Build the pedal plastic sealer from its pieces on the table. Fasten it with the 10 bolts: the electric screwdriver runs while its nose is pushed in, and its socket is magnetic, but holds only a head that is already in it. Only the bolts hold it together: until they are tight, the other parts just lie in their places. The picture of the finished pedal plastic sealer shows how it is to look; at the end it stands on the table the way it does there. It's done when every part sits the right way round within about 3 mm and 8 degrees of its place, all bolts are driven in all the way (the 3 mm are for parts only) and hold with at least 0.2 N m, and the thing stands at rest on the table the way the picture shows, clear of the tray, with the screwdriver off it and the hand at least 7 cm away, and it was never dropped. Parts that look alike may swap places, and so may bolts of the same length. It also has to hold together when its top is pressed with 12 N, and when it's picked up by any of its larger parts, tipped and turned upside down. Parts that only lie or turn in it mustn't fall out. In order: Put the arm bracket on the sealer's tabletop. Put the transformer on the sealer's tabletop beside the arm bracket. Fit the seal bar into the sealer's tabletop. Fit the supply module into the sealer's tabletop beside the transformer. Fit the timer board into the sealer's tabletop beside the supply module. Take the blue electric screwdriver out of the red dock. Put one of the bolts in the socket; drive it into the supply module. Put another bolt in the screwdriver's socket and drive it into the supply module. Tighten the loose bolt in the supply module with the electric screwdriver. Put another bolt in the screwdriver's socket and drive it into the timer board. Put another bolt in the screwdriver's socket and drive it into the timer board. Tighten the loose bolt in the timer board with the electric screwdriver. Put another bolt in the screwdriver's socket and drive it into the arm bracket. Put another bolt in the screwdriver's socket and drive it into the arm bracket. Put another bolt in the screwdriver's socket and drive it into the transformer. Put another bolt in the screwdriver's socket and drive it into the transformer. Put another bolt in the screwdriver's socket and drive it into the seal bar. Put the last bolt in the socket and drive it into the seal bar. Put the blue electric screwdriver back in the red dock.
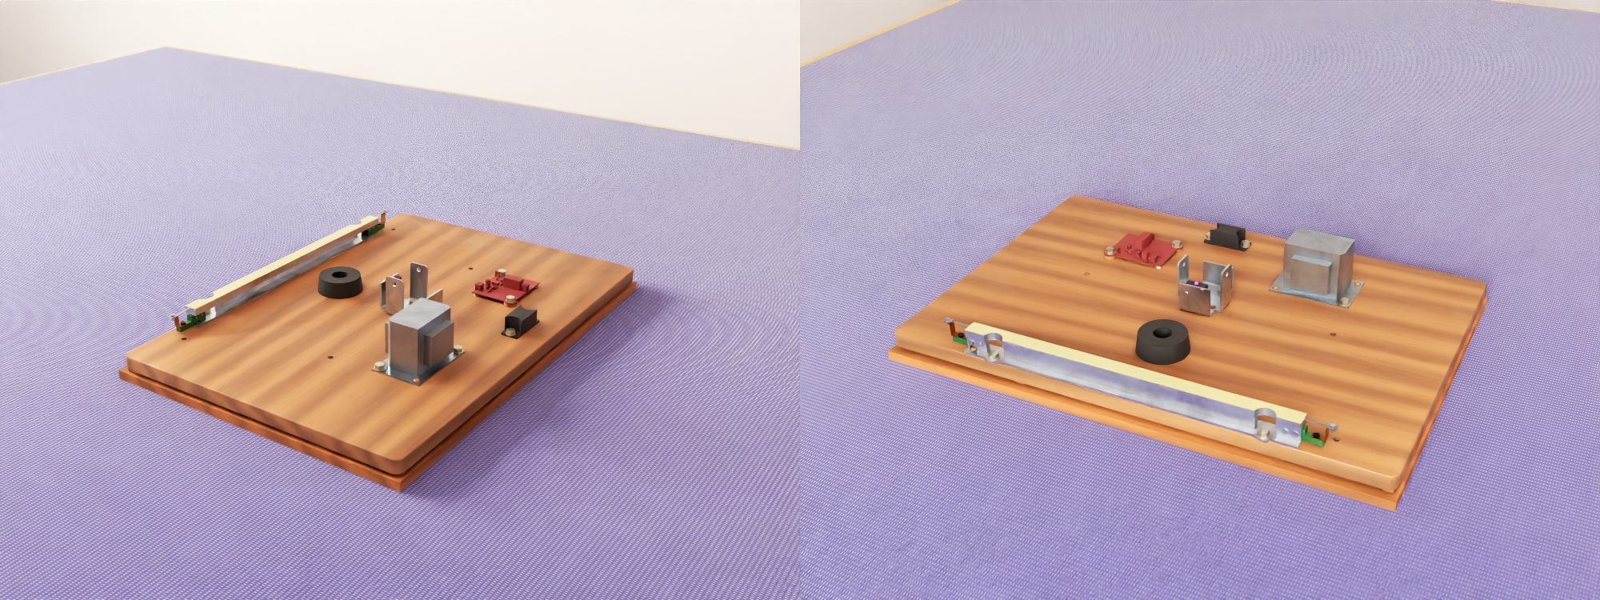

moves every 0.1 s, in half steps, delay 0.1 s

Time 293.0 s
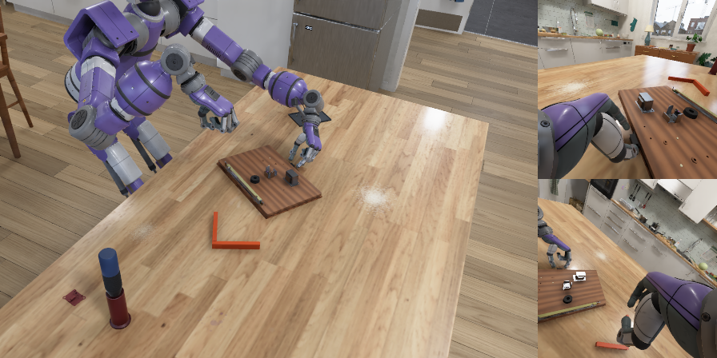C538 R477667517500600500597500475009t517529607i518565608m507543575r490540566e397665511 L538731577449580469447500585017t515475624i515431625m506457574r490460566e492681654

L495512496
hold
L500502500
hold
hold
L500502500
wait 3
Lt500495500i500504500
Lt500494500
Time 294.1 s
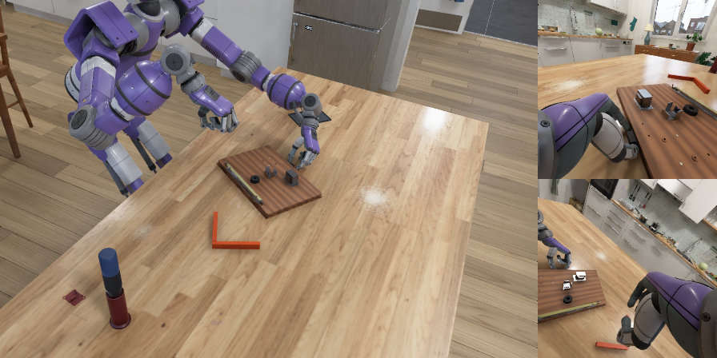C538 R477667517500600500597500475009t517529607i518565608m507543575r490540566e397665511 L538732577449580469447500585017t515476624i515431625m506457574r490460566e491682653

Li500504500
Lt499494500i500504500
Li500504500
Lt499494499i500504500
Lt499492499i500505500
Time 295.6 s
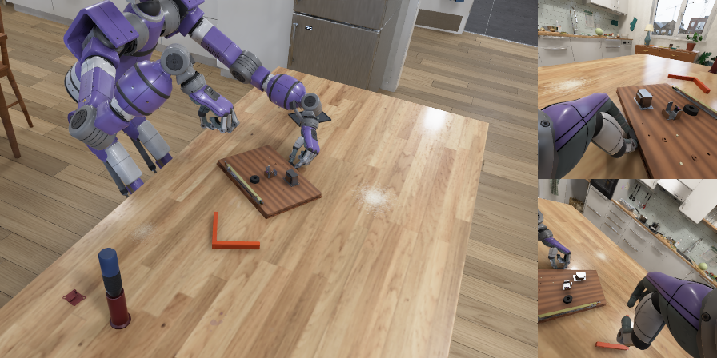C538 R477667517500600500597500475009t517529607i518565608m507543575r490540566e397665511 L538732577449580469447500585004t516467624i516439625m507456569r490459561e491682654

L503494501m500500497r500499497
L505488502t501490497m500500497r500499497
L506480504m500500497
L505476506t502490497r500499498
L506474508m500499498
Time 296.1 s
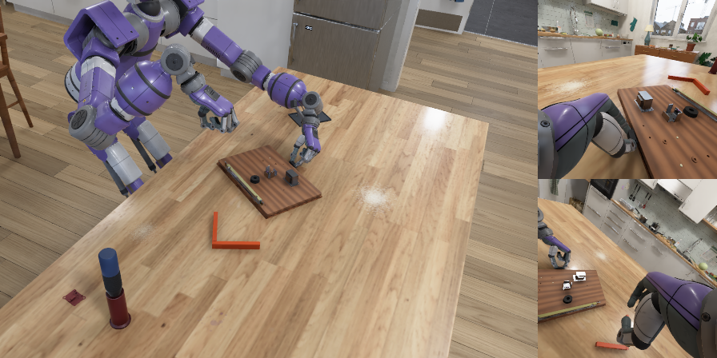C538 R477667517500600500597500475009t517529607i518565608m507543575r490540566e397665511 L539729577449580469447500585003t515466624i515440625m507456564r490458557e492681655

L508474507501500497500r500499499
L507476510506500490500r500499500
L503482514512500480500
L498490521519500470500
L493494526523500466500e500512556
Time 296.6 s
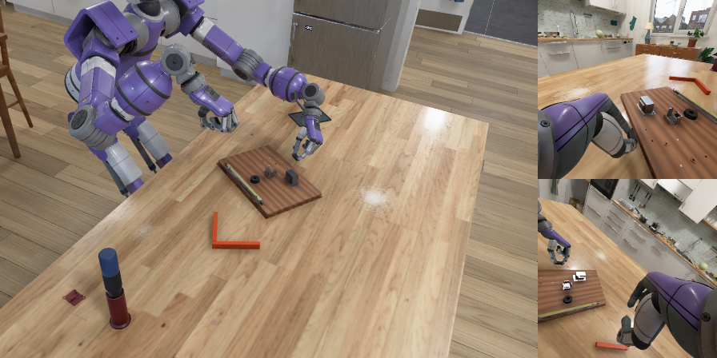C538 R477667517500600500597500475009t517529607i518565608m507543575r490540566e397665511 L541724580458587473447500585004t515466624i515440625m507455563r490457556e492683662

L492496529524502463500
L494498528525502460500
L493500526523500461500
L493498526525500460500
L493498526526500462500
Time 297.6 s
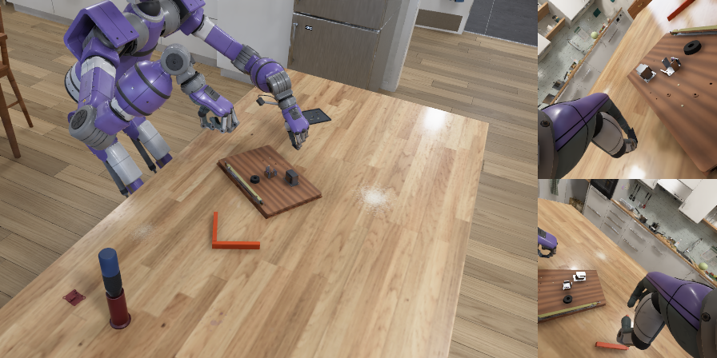C538 R477667517500600500597500475009t517529607i518565608m507543575r490540566e397665511 L540724596525596515448500585003t516466624i516441625m507455563r490457556e490686680

L496504527525500460500
L494504528527500461500
L494506528527500461500
L494504528525498460500e494506505
L497508524521500467500
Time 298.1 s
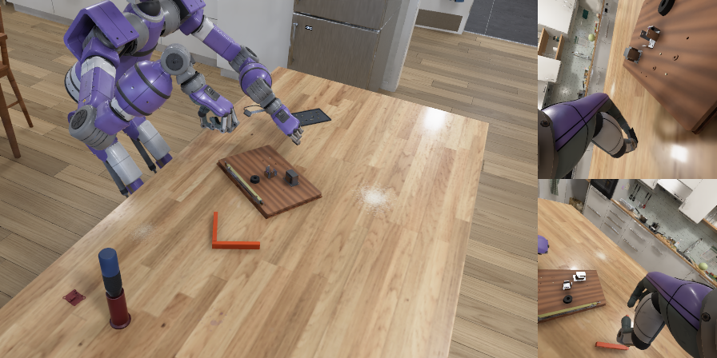C538 R477667517500600500597500475009t517529607i518565608m507543575r490540566e397665511 L540724604556575535448500585003t516466624i516441625m507455563r490457556e488689682

L498512519518500473500
L500520513511500483500
L499524507
L501526502503500496500
L500526500
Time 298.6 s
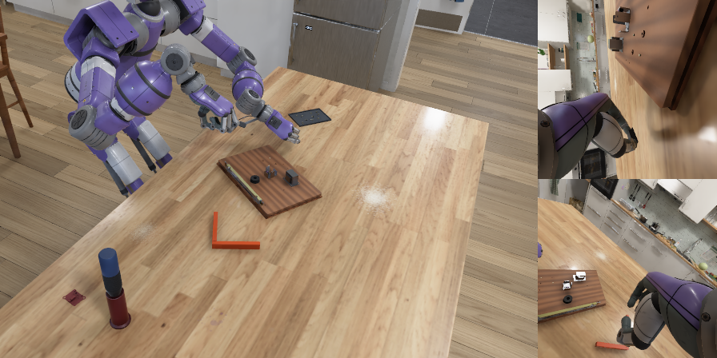C538 R477667517500600500597500475009t517529607i518565608m507543575r490540566e397665511 L540727608568561542447500585003t517466624i516441625m507455563r490457556e486691682

L499524498
L500518500
L502512499
L502506499
hold
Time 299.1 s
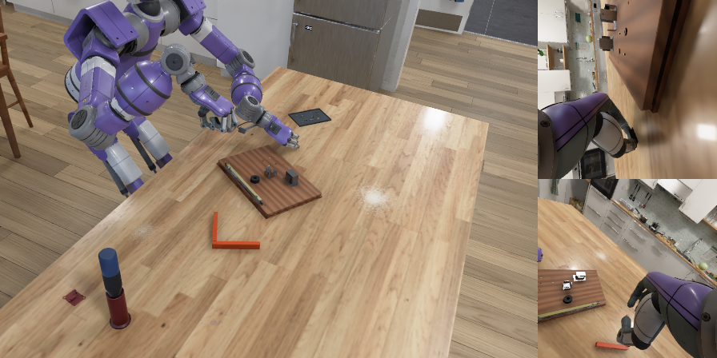C538 R477667517500600500597500475009t517529607i518565608m507543575r490540566e397665511 L540732608568560542447500585003t516466624i516441625m507455563r490457556e485692682

hold
hold
hold
hold
hold
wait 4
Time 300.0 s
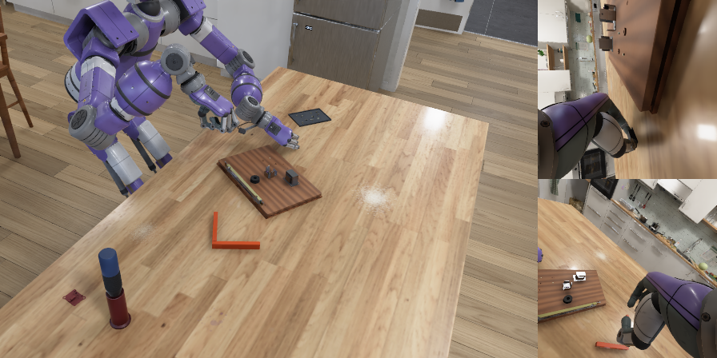C538 R477667517500600500597500475009t517529607i518565608m507543575r490540566e397665511 L540732608568560542447500585003t516466624i516441625m507455563r490457556e485692682

hold
hold
Lt501491497
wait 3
Lt501491498
Lt500494499i501507498
Lt500498499i500502499
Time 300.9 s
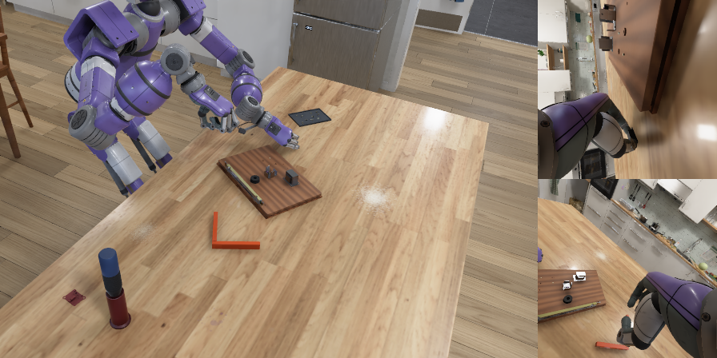C538 R477667517500600500597500475009t517529607i518565608m507543575r490540566e397665511 L540732608568560542447500585003t516466624i516441625m507455563r490457556e485692682

Lt500501500i500499500
Lt500501500i500498500
L500502500t500502500i500498500
Lt501503500i500498500
Lt500507500i499493500m500500502r500501502
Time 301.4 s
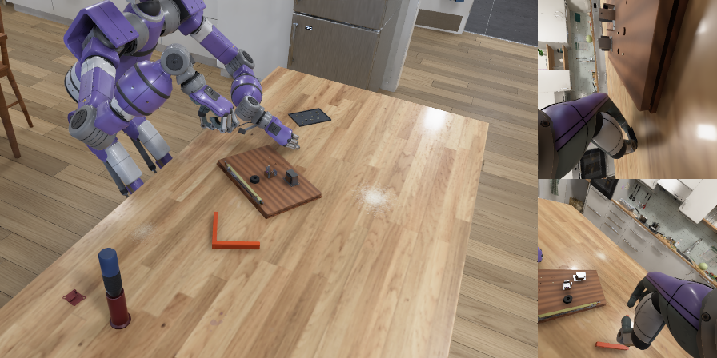C538 R477667517500600500597500475009t517529607i518565608m507543575r490540566e397665511 L540733608568560542447500585007t516469624i516438625m507455563r490457556e485692682

L500500500t500509500m500501505r500501505
Lt499509500m500503506r500501505
Lt499505500i500498500m500501506r500501505
Lt499500500r500501505
Lt500498500m499499504r500501504
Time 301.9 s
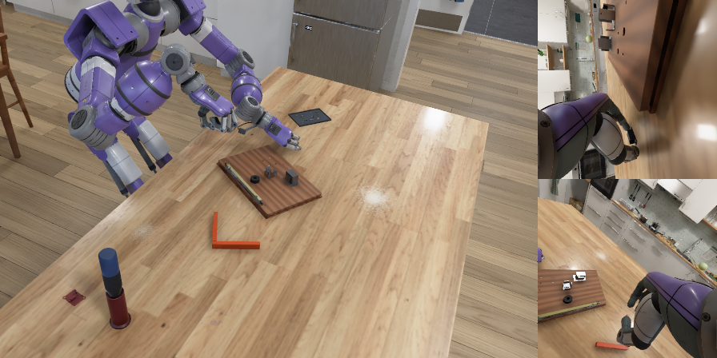C538 R477667517500600500597500475009t517529607i518565608m507543575r490540566e397665511 L540733608568560542447500585019t515478624i515431625m507457570r490459563e485692682

Lr500501503
hold
Lm500500502
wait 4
L500496500
L500490500
L498478501
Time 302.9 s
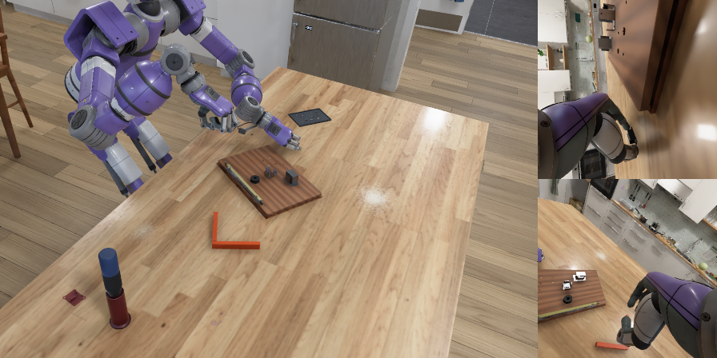C538 R477667517500600500597500475009t517529607i518565608m507543575r490540566e397665511 L540732608568560542447500585017t515476624i515431625m506457574r490460566e485692682

L497468499
L497458499
L498456501
L498460501e513484503
L500472500
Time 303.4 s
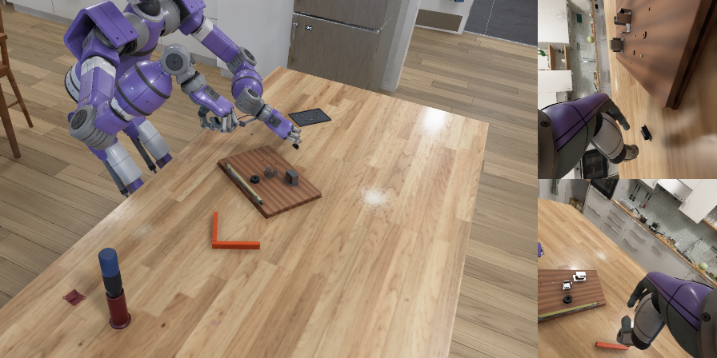C538 R477667517500600500597500475009t517529607i518565608m507543575r490540566e397665511 L540723608568560542448500585017t515476624i515431625m506457574r490460566e487689683

L502486499
hold
L500500500
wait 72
L500498500
L500492500
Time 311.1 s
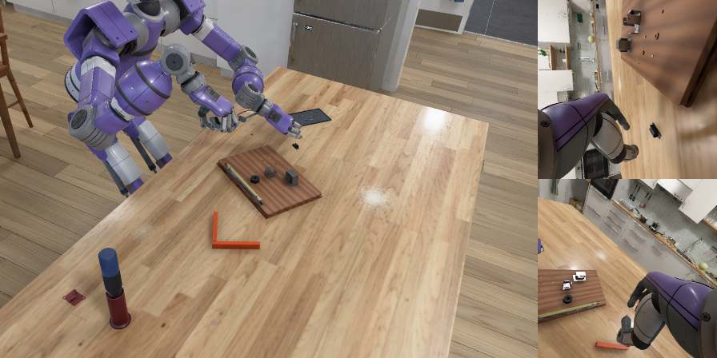C538 R477667517500600500597500475009t517529607i518565608m507543575r490540566e397665511 L540720608568560542447500585017t515476624i515431625m506457574r490460566e488688683

L501482502
L500466504499498503500
L500448509496496505500
L501428520492494511500
L500414531488490515500e523464522
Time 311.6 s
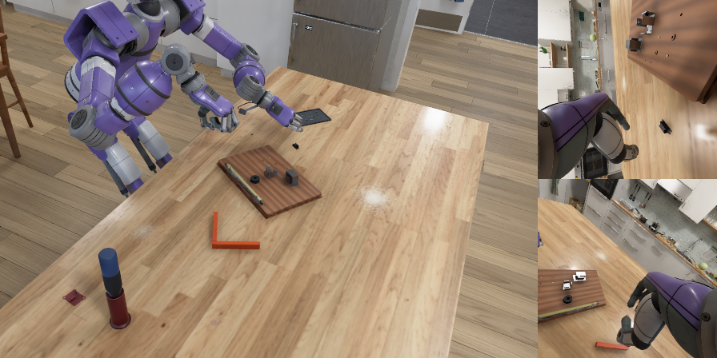C538 R477667517500600500597500475009t517529607i518565608m507543575r490540566e397665511 L540710610565564542446500584017t515476624i515431625m506457574r490460566e490685684

L500404543484488522500
L499402550480486526500
L499402555479484529500
L499404559477484530500
L499412564475482531500
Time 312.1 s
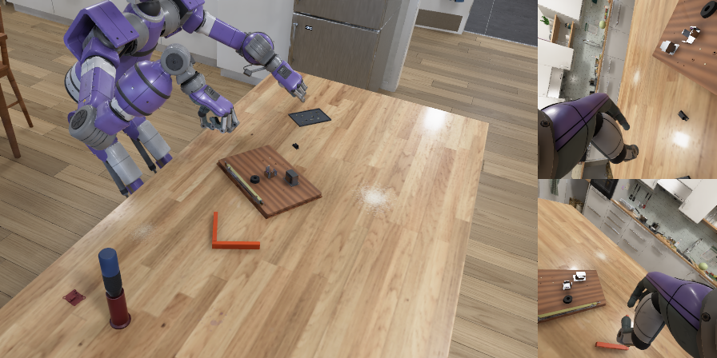C538 R477667517500600500597500475009t517529607i518565608m507543575r490540566e397665511 L538686622544583535436501577017t515476624i515431625m506457574r490460566e495675692

L500416570470480533500
L499430577466478535500
L499444581462476535500
L501456580463478533500e478476567
L502466571467482528500e476466571
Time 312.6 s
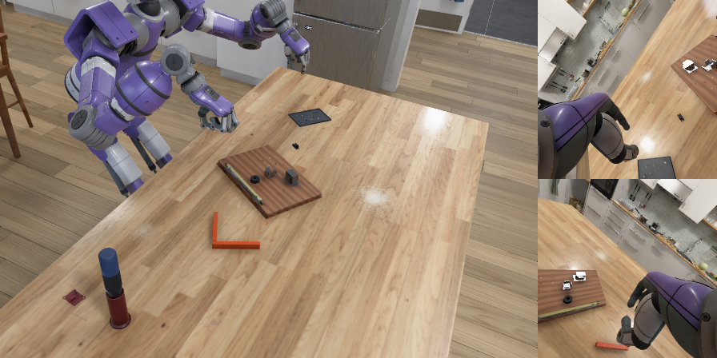C538 R477667517500600500597500476009t517529607i518565608m507543575r490540566e397665511 L537670641512599512422502563017t515476624i515431625m506457574r490460566e492668705

L501476551477486521500
L499486534485490514500
L499494516493494508500
hold
hold
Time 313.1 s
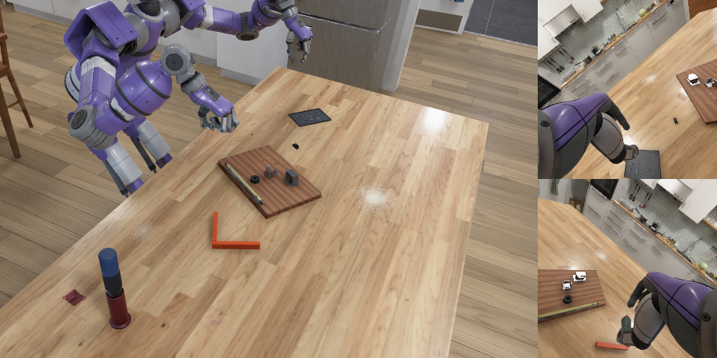C538 R477667517500600500597500475009t517529607i518565608m507543575r490540566e397665511 L537666648500600500418500557017t515476624i515431625m506457574r490460566e489665713

hold
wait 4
B500498500
B500494500
B500488500
B500483500
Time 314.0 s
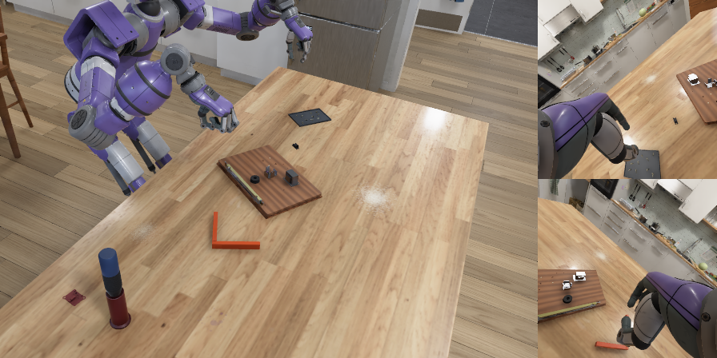C538 R477667516500600500597500475009t517529607i518565608m507543575r490540566e397665509 L536666647500600500418500557017t515476624i515431625m506457574r490460566e488665711

B500479501
B500475501
B500471501
B500468500
B500465500
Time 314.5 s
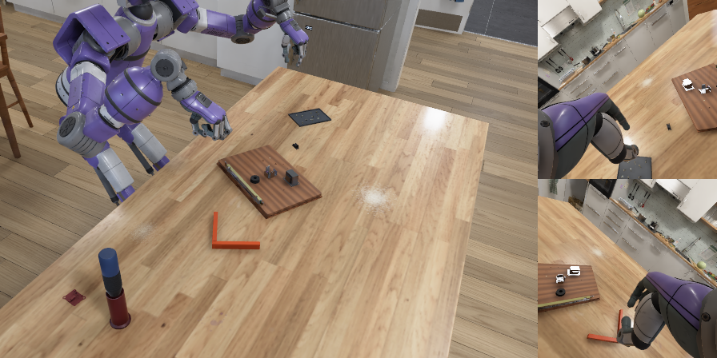C538 R472667505500600500597500476009t517529607i518565608m507543575r490540566e391665497 L531666636500600500418500557017t515476624i515431625m506457574r490460566e483665699

B500464501
B500462501
B499461501
B499461500
L500500500 B500461501
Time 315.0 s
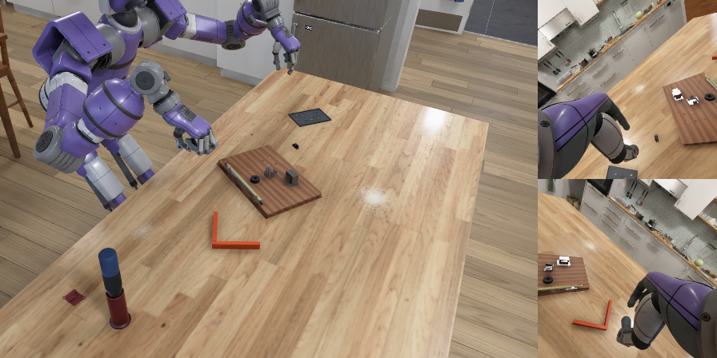C538 R464667487500600500597500476009t517529607i518565608m507543575r490540566e383665479 L523666619500600501417500556017t515476624i515431625m506457574r490460566e474665681

B500462501
B500463501
B500466500
B500469500
B500472501
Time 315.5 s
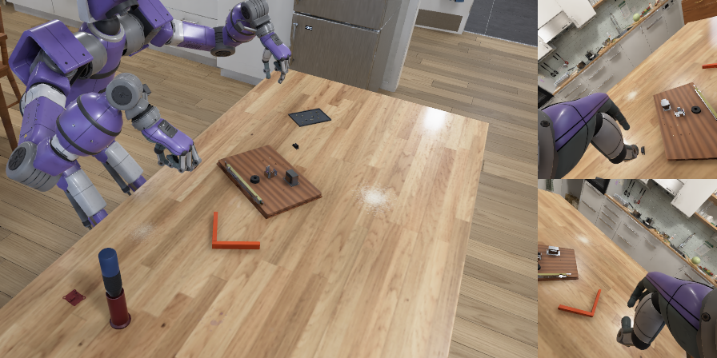C538 R456667470500600500597500476009t517529607i518565608m507543575r490540566e376665462 L514666602500600501417500556017t515476624i515431625m506457574r490460566e466665664

B500476501
B500481500
B500485500
B500489500
hold
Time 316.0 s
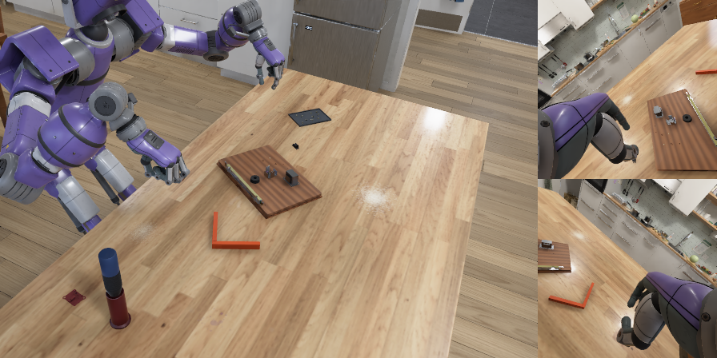C538 R452667460500600500597500476009t517529607i518565608m507543575r490540566e372665453 L510666592500600501417500556017t515476624i515431625m506457574r490460566e462665656

hold
hold
hold
hold
hold
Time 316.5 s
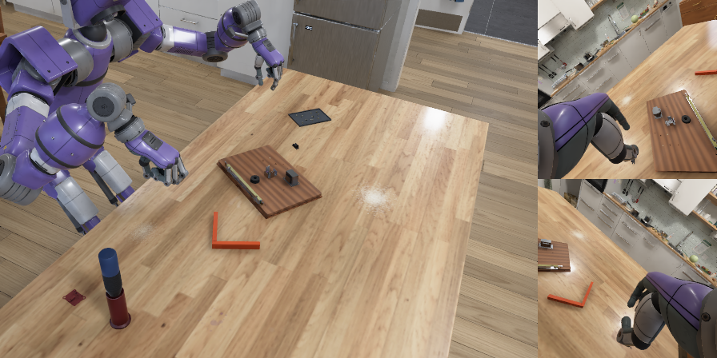C538 R452667460500600500597500476009t517529607i518565608m507543575r490540566e372665453 L510666592500600501417500556017t515476624i515431625m506457574r490460566e462665656

hold
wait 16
Lt500502501i500497501
Lt499511502i499487502
Lt500523501i500477501
Lt500530499i500471498
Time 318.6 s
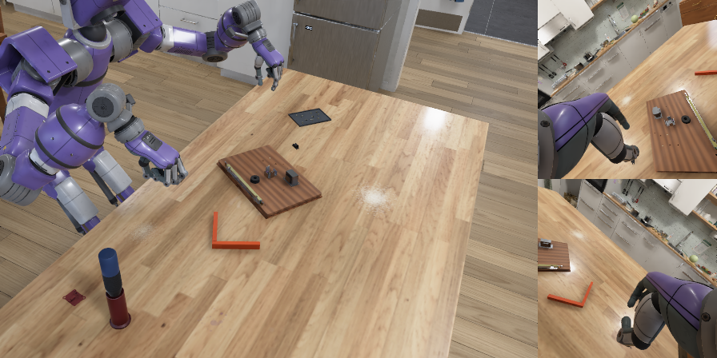C538 R452667460500600500597500476009t517529607i518565608m507543575r490540566e372665453 L510666592500600501417500556028t515482626i515422627m506457574r490460566e462665656

Lt501526497i501477496
hold
hold
Li500498500
hold
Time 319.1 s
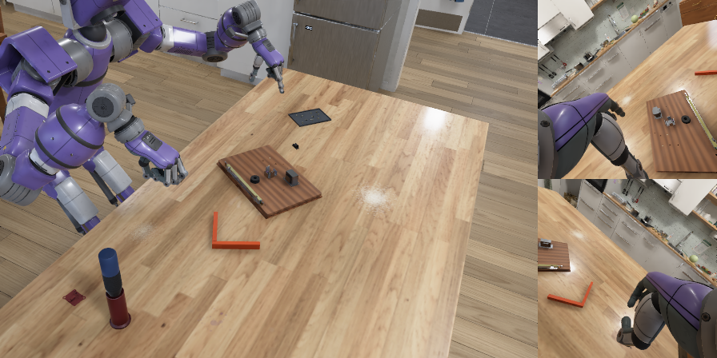C538 R452667460500600500597500476009t517529607i518565608m507543575r490540566e372665453 L510666592500600501417500556071t515512623i515395623m506457574r490460566e462665656

hold
hold
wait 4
L503504501500498500500t500496501i500504501
L506512504500494500500t500491502i500509502
L513526507500486500500t500487501i500513501
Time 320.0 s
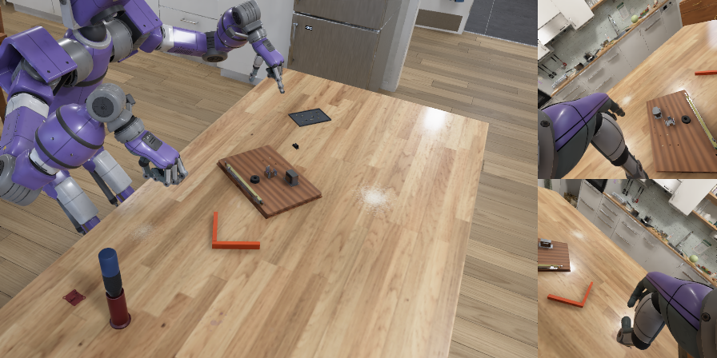C538 R452667460500600500597500476009t517529607i518565608m507543575r490540566e372665453 L510667592500600501417500555068t515510624i515397624m506457574r490460566e462666656

L524542512500474500500t500488500i500514496
L536562518500464500500t500490495i500512492
L544576525500456500500t499490489i500512484
L549588529500450500500t500488483i501511486
L551590530501448497500t500490486i501510491
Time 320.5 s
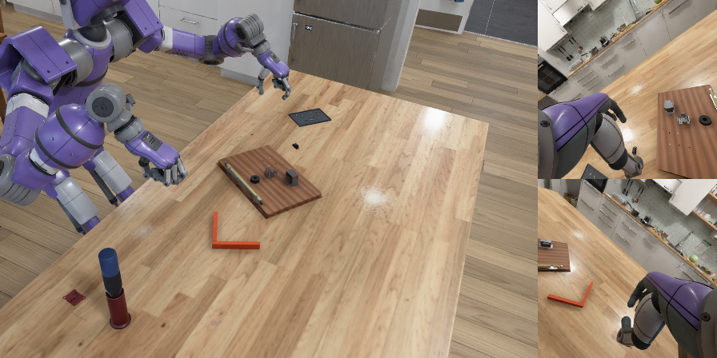C538 R452667460500600500597500476009t517529607i518565608m507543575r490540566e372665453 L518681596499600500404499529037t515491617i516420613m506457574r490460566e458671657

L553592529501446497500t501489492i501510497
L553590529500446496500t501490498i500505500
L550590528502446495500t502489499i501505500
L550592528502446495500t501495500i500501500
L549588526502448495500t499503499i500503499m500500499r500500499
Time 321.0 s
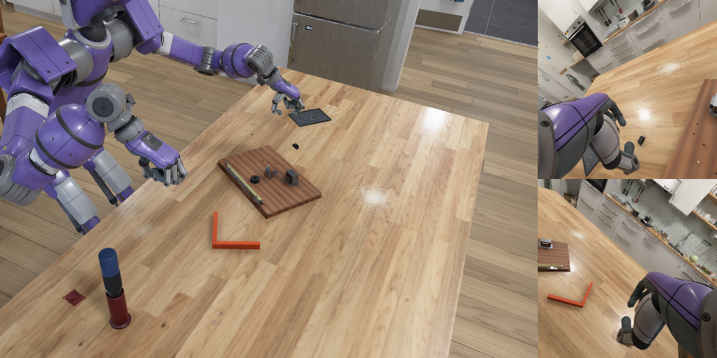C538 R452667460500600500597500476009t517529607i518565608m507543575r490540566e372665453 L532704604501600501402501482015t517474607i517431608m506457574r490460566e457681650

L543576523502456495500t500501499i501506498m500500497r500500497
L535564520502462495500t500498499i501507498
L526542516502472495500t500496499i501506499m500500497r500500497
L516526510503482496500t500495499i500504499m500500497r500500497
L506512504t500501501i499496502m500500499r500500499
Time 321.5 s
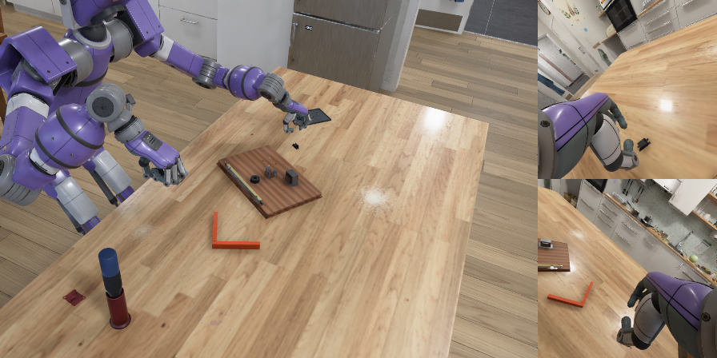C538 R452667460500600500597500476009t517529607i518565608m507543575r490540566e372665453 L541720609504600502413505451010t517473605i518438606m506457570r490460562e458686641

Lt500500501i499496502m500501503r500500504
L500500500i499496502
Lm500499504
hold
hold
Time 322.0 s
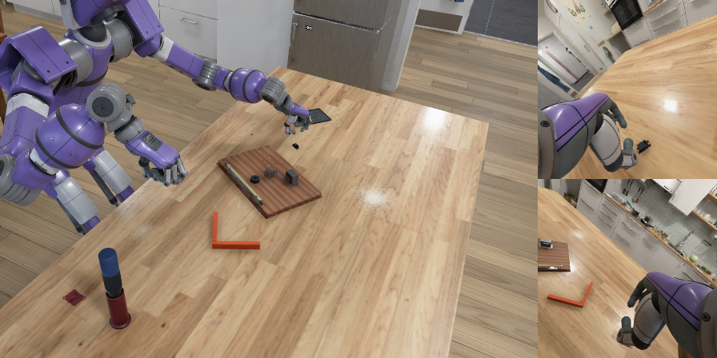C538 R452667460500600500597500476009t517529607i518565608m507543575r490540566e372665453 L541721609505600503414506449011t517472606i517434608m506457573r490460566e458686641

hold
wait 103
L500506500500498500500
L500512500
L500526500500496500500
L500538500500494500500
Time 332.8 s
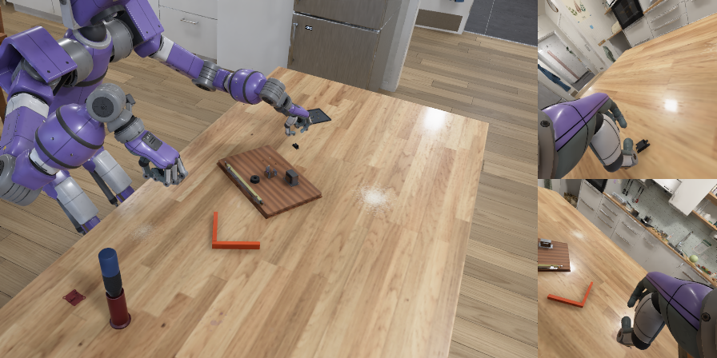C538 R452667460500600500597500476009t517529607i518565608m507543575r490540566e372665453 L542724609505600503415506448011t517472606i517434608m506456574r490460566e458687640

L498546501500494500500
L498544501e495508496
L499538498
L500530500
L500520500
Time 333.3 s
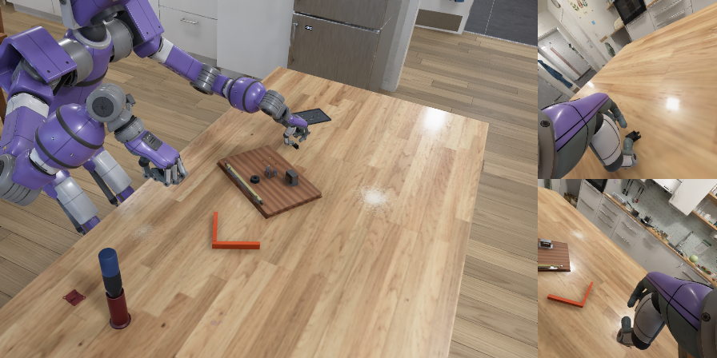C538 R452667460500600500597500476009t517529607i518565608m507543575r490540566e372665453 L541734609504600503416506446011t517472606i517434608m506456574r490460566e456689638

L500512500
L500504500
hold
hold
hold
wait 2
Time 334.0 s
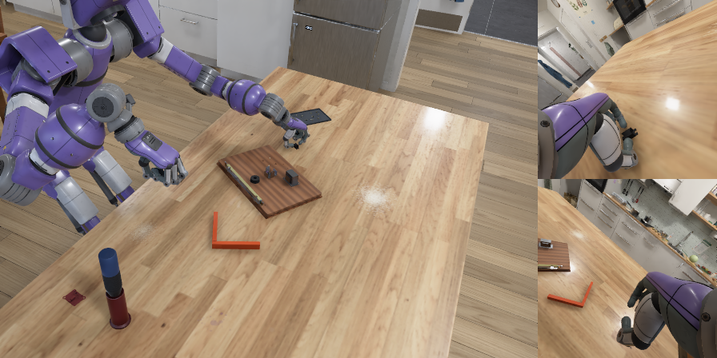C538 R452667460500600500597500476009t517529607i518565608m507543575r490540566e372665453 L541736609504600503416506446011t517472606i517434608m506456574r490460566e456690638

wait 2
Lt501496500i501505500
Lt501495500
Li501505500
Li500505500
Li500505500
Lt500498500i501505500
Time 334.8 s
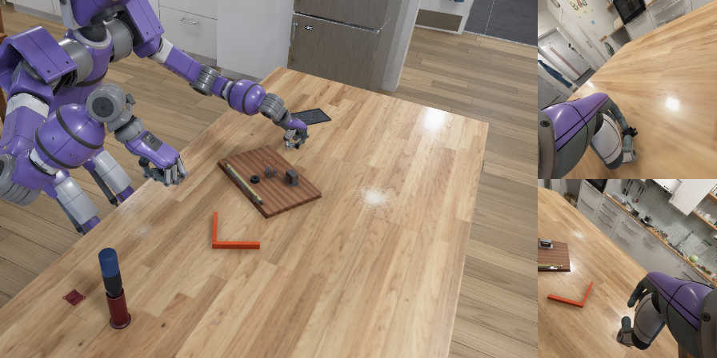C538 R452667460500600500597500476009t517529607i518565608m507543575r490540566e372665453 L541736609504600503416506446003t518467606i518442608m506456574r490460566e456690638

Lt500501500i500501499
Lt500499499i500502498m500500499r500500499
Lt500497498i500504497m500500497r500500497
Li501504498
Lt500496498i501505498m500500497r500500497
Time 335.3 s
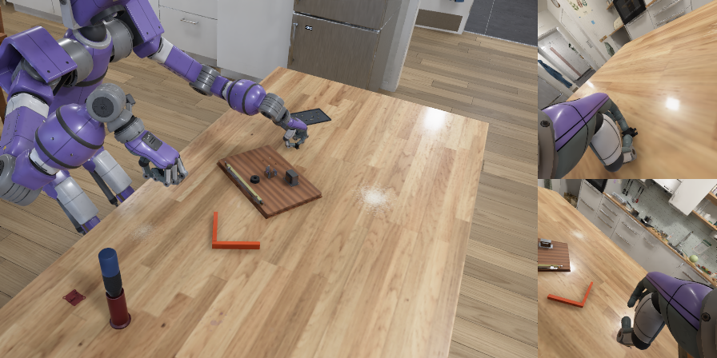C538 R452667460500600500597500476009t517529607i518565608m507543575r490540566e372665453 L541736609504600503416506446002t518466606i518443608m506456572r490460563e456690638

Lm500500497r500500497
Lm500500497
Lm500500497r500500497
Lm500500497r500499497
Lm500500497
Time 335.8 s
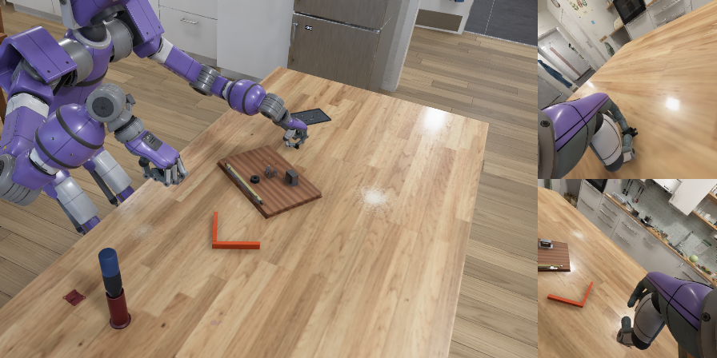C538 R452667460500600500597500476009t517529607i518565608m507543575r490540566e372665453 L541736609504600503416506446001t518466606i519443608m506456567r490459559e456690638

Lm500500497r500499498
Lm500500497r500499498
Lm500499498
Lm500499498r500499499
hold
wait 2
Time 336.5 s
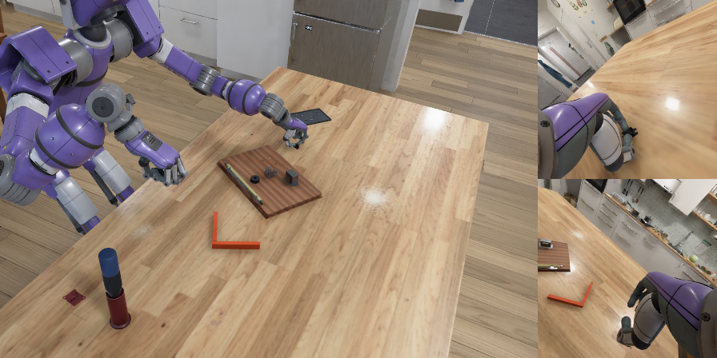C538 R452667460500600500597500476009t517529607i518565608m507543575r490540566e372665453 L541736609504600503416506446002t518466606i519443608m506455562r490457556e456690638

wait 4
L500498500
L500492500
L499482498
L499472494
L496458488t501497499
L494448483
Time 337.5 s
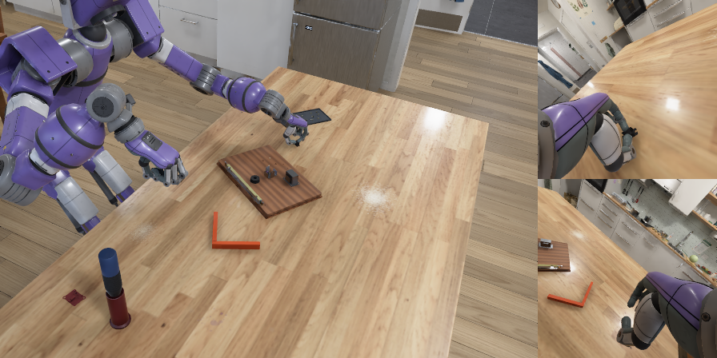C538 R452667460500600500597500476009t517529607i518565608m507543575r490540566e372665453 L541730608505600503416506446002t518466606i519443608m506455562r490457556e457689638

L492442471
L490444458t500496498
L483454441
L480466430e518496460
L479484419
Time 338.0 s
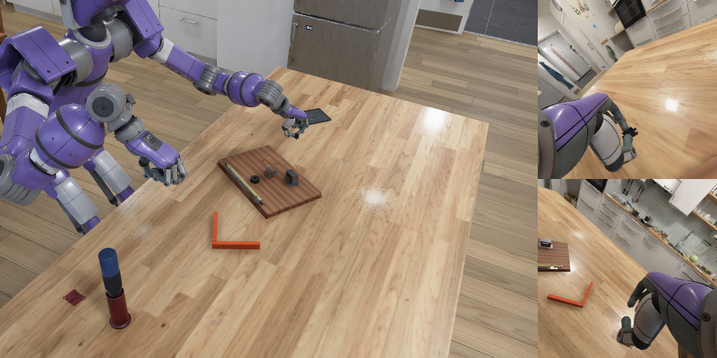C538 R452667460500600500597500476009t517529607i518565608m507543575r490540566e372665453 L537717596505600503416506446002t518466606i519443608m506455562r490457556e460687632

L479498414
L477512415
L479522428
L485530445
L488536459498500501500
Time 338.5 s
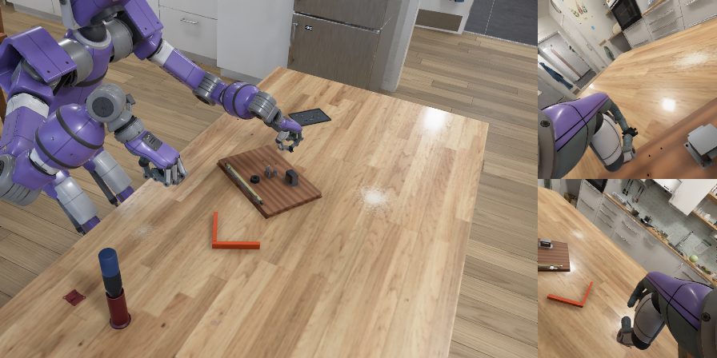C538 R452667460500600500597500476009t517529607i518565608m507543575r490540566e372665453 L532721577504600503416506446002t518466606i519443608m506455562r490457556e461690618

L493534477
L495530487
L497522495
L499514498e499500503
L500508500
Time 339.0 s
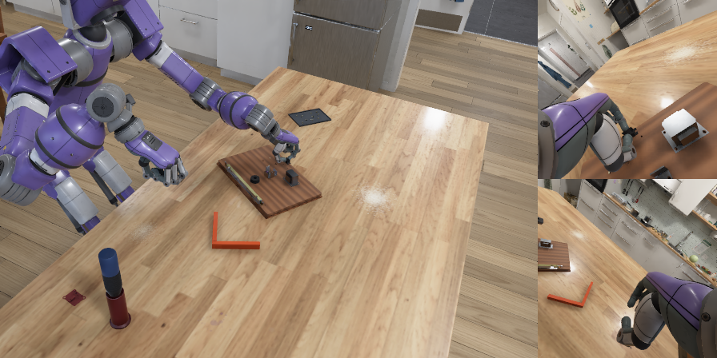C538 R452667460500600500597500476009t517529607i518565608m507543575r490540566e372665453 L531727573504600503416505446002t518466606i519443608m506455562r490457556e459692616

L501502502
hold
hold
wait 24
Li501504499
hold
